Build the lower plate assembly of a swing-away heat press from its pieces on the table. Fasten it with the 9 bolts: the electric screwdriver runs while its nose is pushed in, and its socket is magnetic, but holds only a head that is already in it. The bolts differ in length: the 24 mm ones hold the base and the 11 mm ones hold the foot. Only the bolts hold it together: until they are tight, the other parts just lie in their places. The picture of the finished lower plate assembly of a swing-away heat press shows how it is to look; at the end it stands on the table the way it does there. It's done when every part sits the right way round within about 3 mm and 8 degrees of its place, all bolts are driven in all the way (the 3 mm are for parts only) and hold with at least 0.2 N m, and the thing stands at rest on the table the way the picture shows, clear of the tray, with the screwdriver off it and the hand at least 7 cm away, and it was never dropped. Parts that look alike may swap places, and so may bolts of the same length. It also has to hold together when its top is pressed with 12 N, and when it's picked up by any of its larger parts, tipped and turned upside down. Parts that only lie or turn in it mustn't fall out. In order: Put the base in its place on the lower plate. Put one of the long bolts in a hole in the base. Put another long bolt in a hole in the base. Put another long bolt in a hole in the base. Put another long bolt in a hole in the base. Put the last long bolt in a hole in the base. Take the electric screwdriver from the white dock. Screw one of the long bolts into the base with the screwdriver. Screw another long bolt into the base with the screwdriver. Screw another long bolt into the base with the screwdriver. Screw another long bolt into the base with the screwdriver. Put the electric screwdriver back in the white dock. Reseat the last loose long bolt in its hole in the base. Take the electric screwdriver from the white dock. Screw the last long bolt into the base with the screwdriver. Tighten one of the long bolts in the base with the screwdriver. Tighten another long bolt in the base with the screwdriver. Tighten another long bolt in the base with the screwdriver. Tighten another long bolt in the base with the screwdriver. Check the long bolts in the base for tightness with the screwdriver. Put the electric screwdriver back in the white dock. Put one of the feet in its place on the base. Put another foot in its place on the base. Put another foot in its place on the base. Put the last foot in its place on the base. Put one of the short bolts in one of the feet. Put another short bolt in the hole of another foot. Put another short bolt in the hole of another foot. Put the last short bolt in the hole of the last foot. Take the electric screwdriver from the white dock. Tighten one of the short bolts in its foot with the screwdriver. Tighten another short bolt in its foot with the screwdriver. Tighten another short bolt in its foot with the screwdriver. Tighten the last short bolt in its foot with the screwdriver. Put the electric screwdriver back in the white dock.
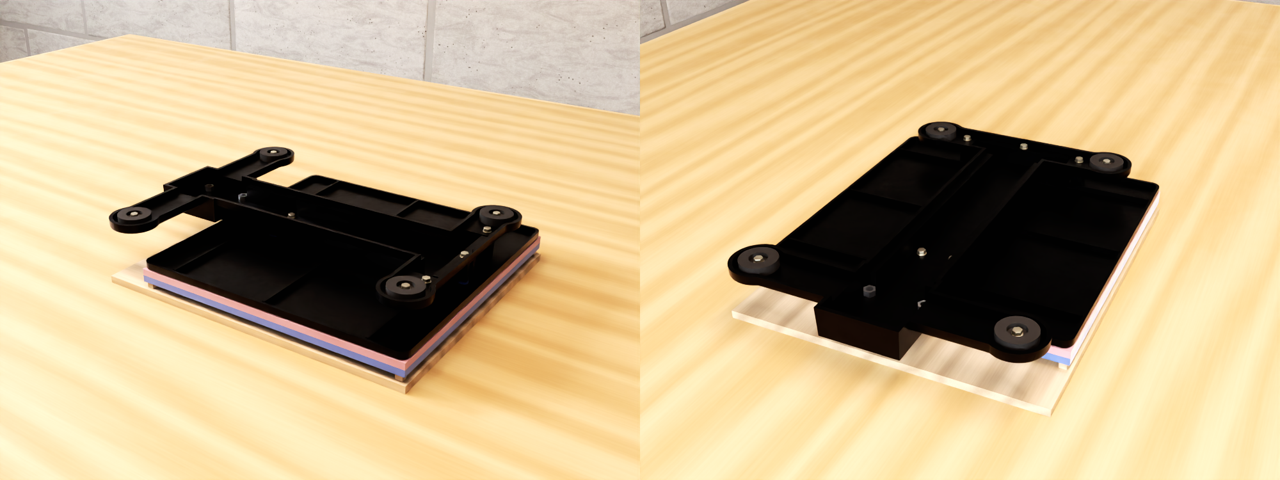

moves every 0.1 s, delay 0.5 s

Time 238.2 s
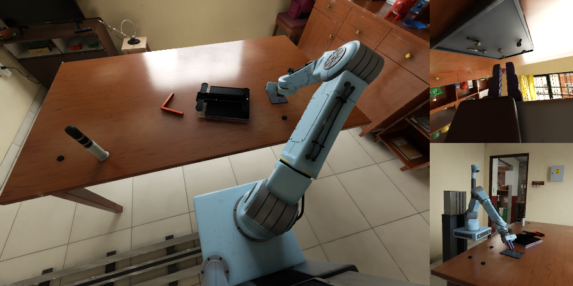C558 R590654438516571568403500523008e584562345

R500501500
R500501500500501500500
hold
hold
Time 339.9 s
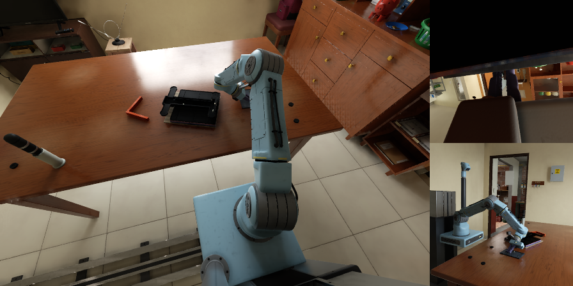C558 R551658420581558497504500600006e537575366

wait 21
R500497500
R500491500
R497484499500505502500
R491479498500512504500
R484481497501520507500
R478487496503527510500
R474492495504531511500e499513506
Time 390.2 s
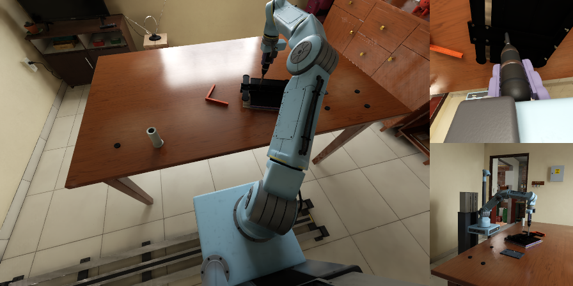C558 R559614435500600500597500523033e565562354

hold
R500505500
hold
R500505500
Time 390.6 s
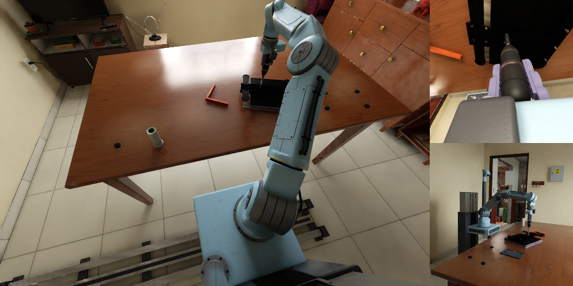C557 R559615435501600500597499523033e565561354

R500506500
hold
hold
hold
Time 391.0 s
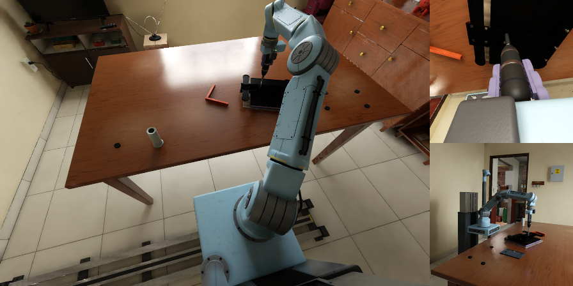C557 R559615435501600500597499523033e565561354

hold
R501505500
R501506500
hold
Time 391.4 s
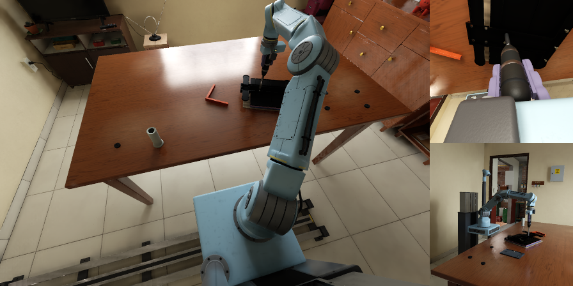C557 R559615435501600500597499523032e565562354

hold
hold
R500506500
hold
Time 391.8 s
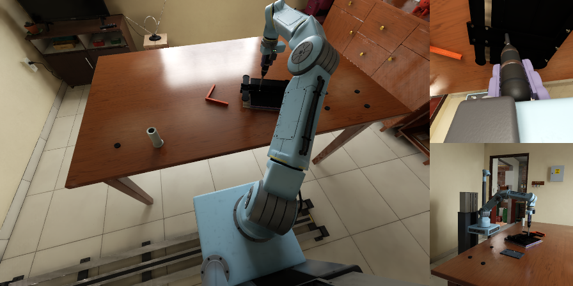C557 R559615435500600500597500523033e565562354

hold
R501505500
hold
hold
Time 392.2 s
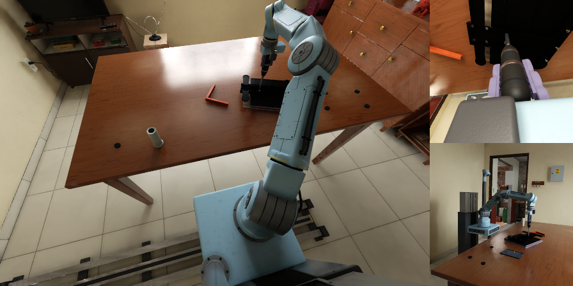C557 R559616435500600500597500523033e565562354

hold
Re467487501
hold
R500501500
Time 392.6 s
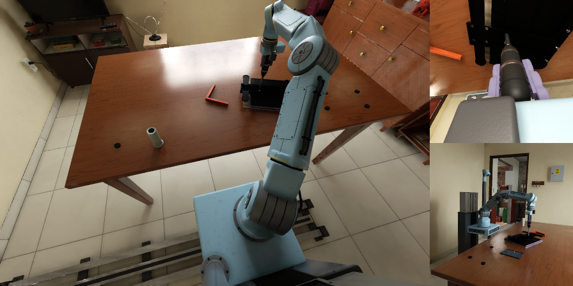C557 R559616435500600500597500523033e565562354

R501496500
R501491500
R501483500
R499478495
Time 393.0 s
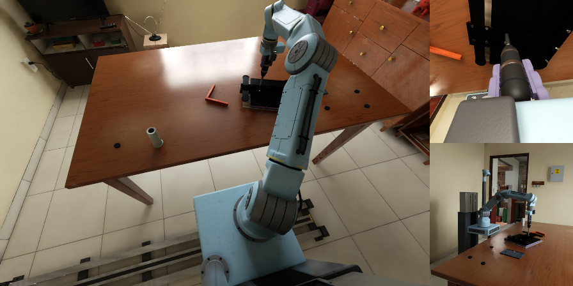C557 R559616435500600500597500524033e559559354

R498483486
R498493483499500500500
R499502489
R499507497
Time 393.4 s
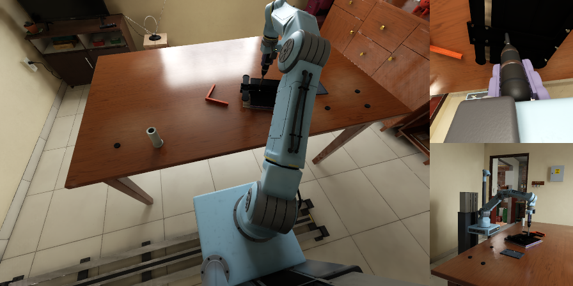C558 R559612435500600500597500523032e556558354

R500504499
hold
hold
hold
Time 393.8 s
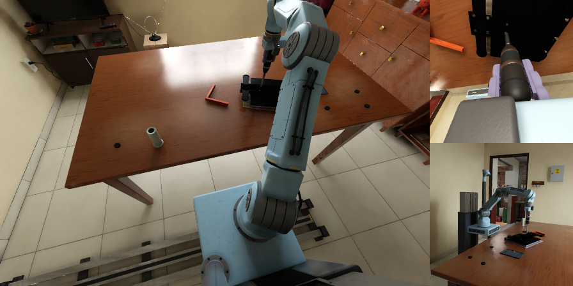C558 R559609430500600499597500523032e557552349

hold
hold
hold
hold
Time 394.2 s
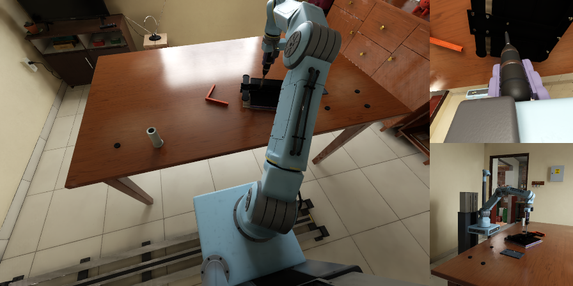C558 R559610430500600499597500523032e557552349

hold
hold
hold
hold
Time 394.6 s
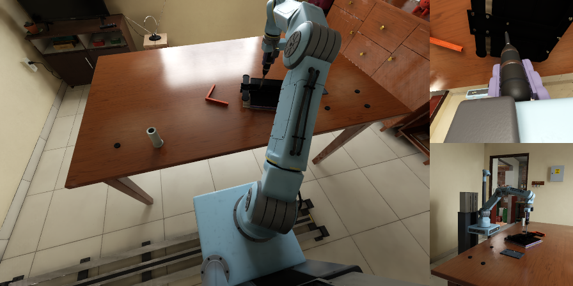C558 R559610430500600499597500523032e557552349

hold
hold
hold
hold
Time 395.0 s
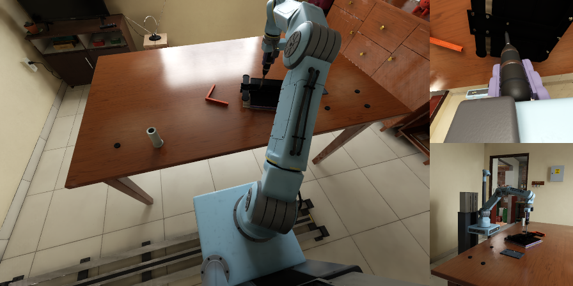C558 R559610430500600499597500523032e557552349

hold
hold
hold
hold
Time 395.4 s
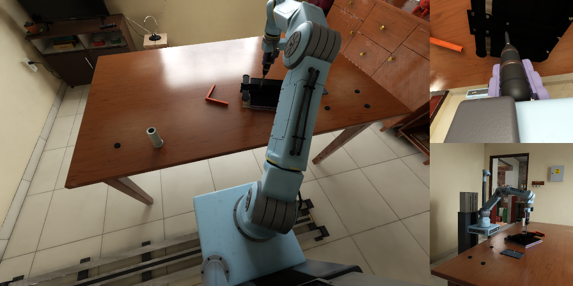C558 R559610430500600499597500523032e557552349

R500500500
R500502500
R500504500
R500504500
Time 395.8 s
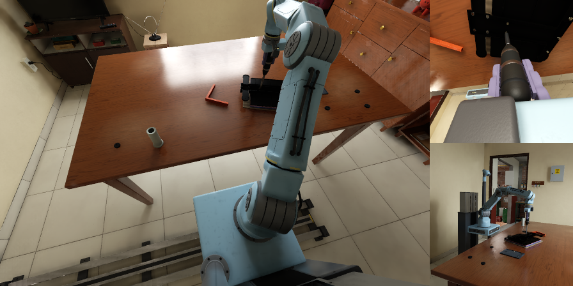C558 R559610430500600499597500523032e557552349

R500503500
R500502500
R500501500
hold
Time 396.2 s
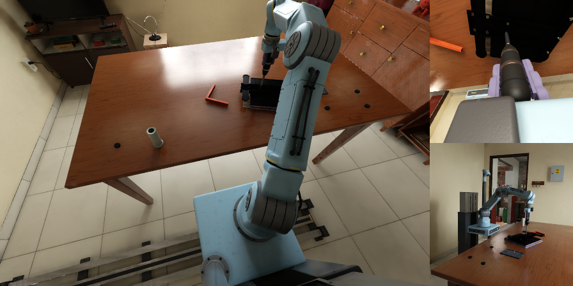C558 R559611430500600499597500523032e557552349

hold
hold
hold
hold
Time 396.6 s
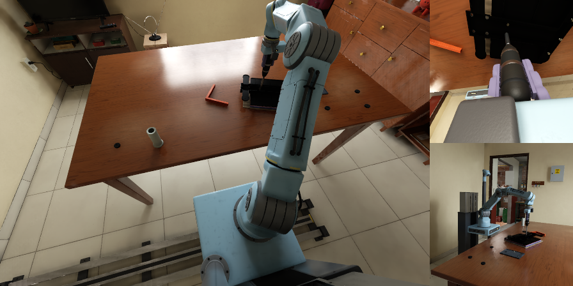C558 R559613430500600499597500523032e557552349

hold
hold
hold
hold
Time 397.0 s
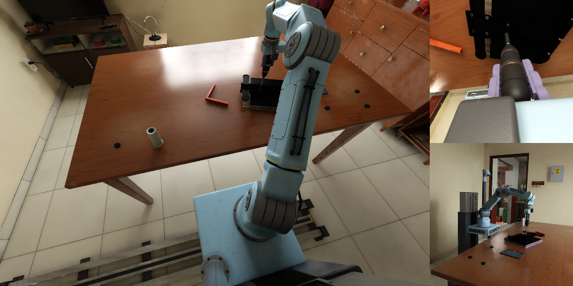C558 R559613430500600499597500523032e557552349

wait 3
R500502500
R500504500
R500506500
R500506500
R500507500
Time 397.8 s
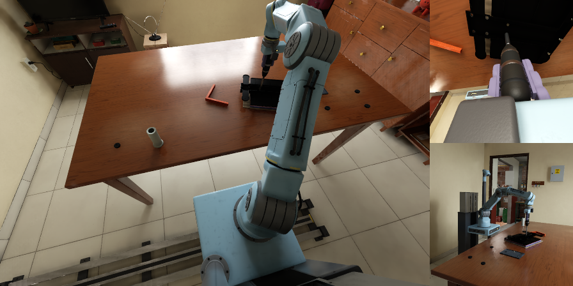C558 R559613430500600499597500523032e557552349

hold
hold
R500505500
hold
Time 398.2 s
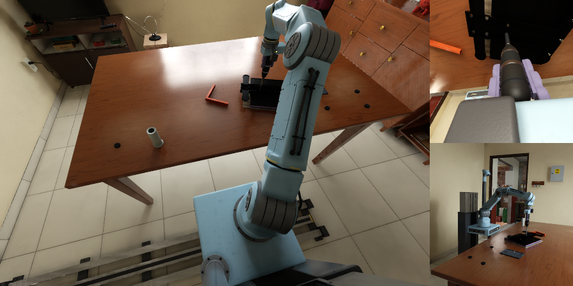C557 R559614430500600499597500523032e557552350

hold
R499505501
R499506500
hold
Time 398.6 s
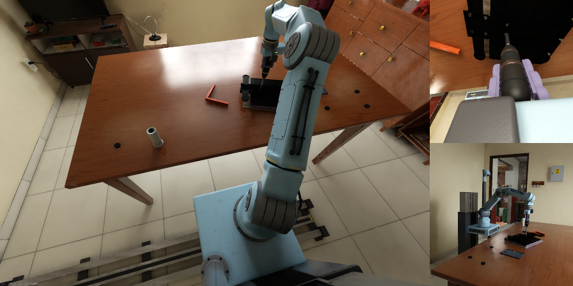C557 R559615430501600498597499523032e557552350

hold
hold
hold
hold
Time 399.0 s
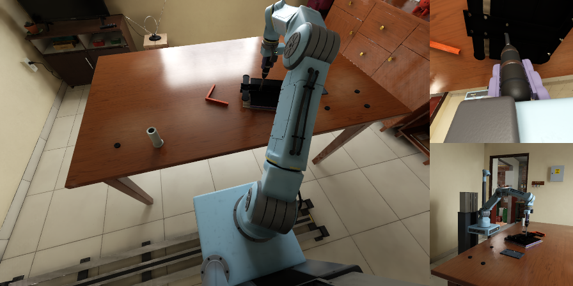C557 R559615430501600499597499523032e557552350

hold
R499506501
hold
hold
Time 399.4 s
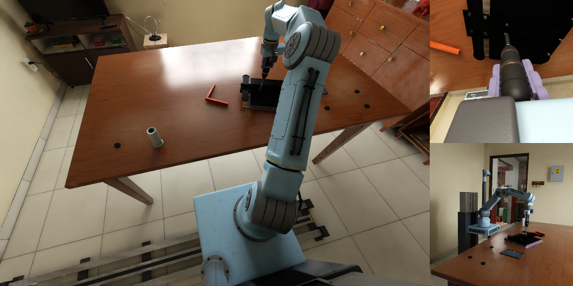C557 R559615430501600499597499523032e557552350

hold
hold
R499506500
hold
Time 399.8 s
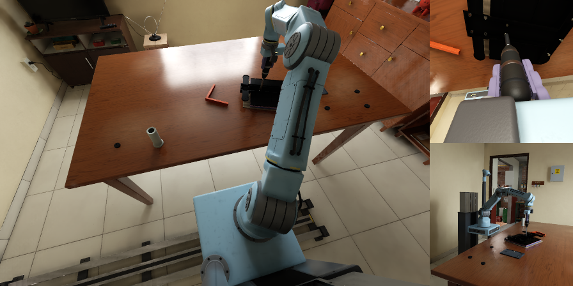C557 R559615430501600499597499523032e557552350

hold
hold
hold
Re481497502
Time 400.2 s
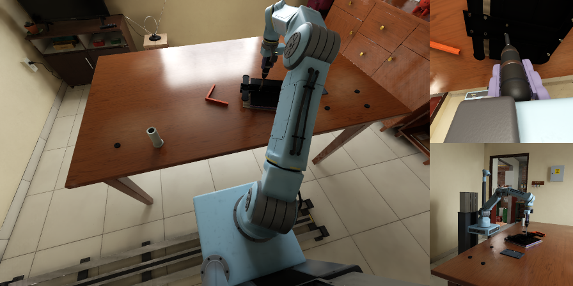C557 R559615430501600499597499523032e557552350

hold
hold
R500505500
R499505500
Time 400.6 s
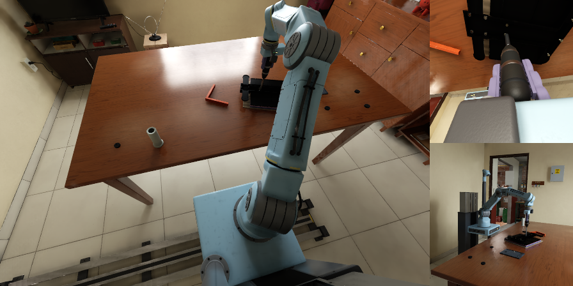C557 R559615430501600499597499523032e557552350

hold
R499505500
R499505500
hold
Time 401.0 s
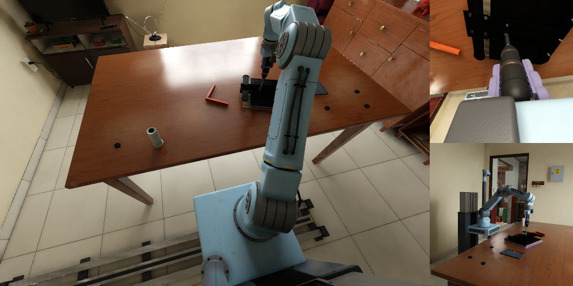C557 R559615430501600499597499523032e552551350

hold
R499505500
hold
hold
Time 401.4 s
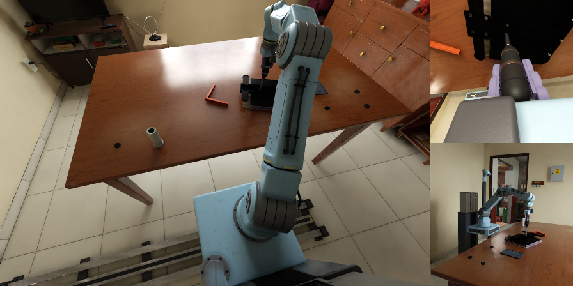C557 R558615430501600499597499523032e552551350

hold
hold
hold
hold
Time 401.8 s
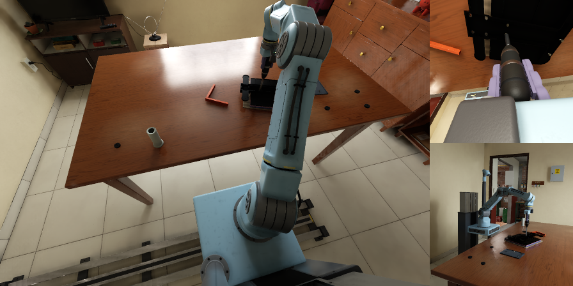C557 R558615430501600499597499523032e552551350

hold
hold
R500505499
R500506499
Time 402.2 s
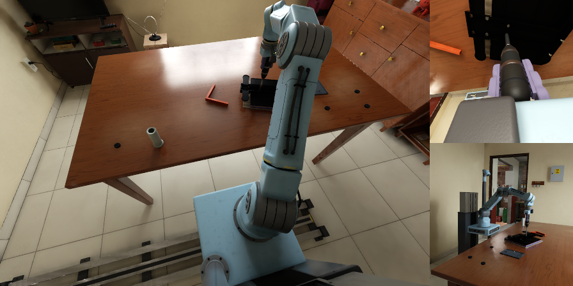C557 R558615430501600500597499523032e552551350

hold
R500506500
hold
hold
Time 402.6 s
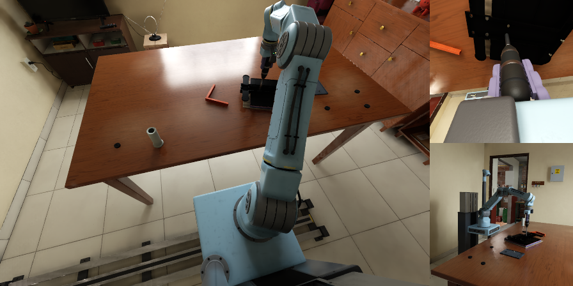C557 R558615430501600500597499523032e552551350

R500506499
hold
R500506500
hold
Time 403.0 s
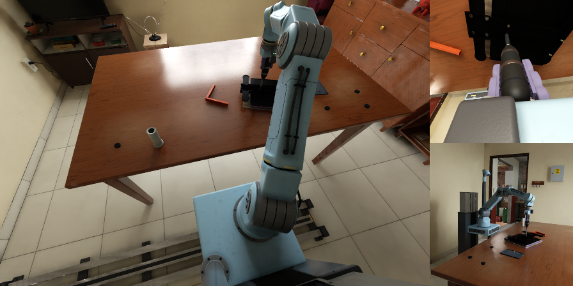C557 R558616430501600500597499523032e552551350

hold
R500506499
hold
hold
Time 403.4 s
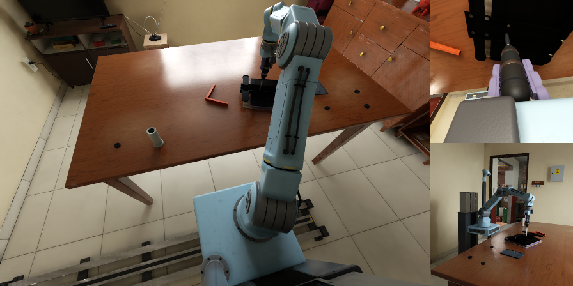C557 R558616430501600500597499523032e552551350

hold
hold
Re489501502
hold
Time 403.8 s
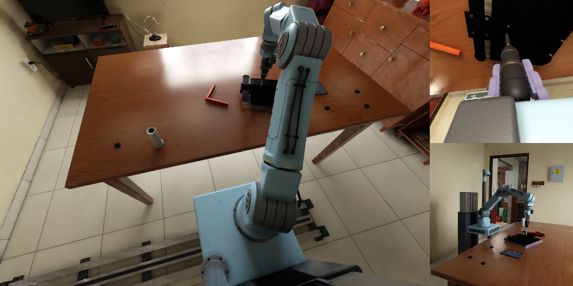C557 R558616430501600500597499523032e552551350

R499503500
R500499500
R500493499
R500486499
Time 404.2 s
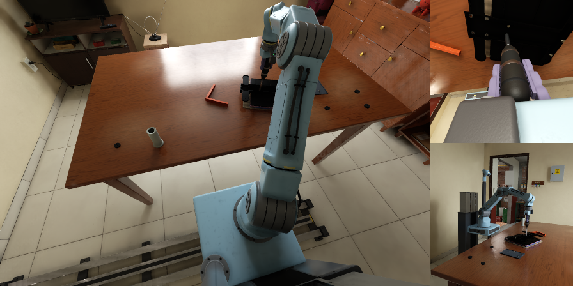C557 R558616430500600500597500523032e550551350

R500479499
R500481499
R500488500
R500493500
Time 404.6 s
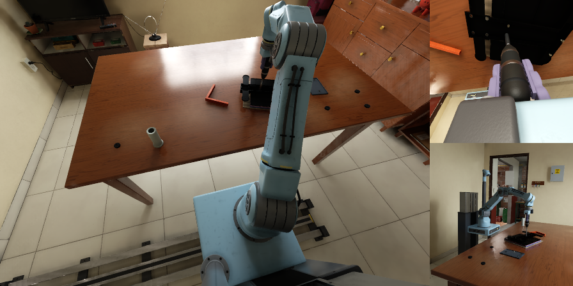C558 R558614430500600499597500523032e549551350

hold
hold
hold
hold
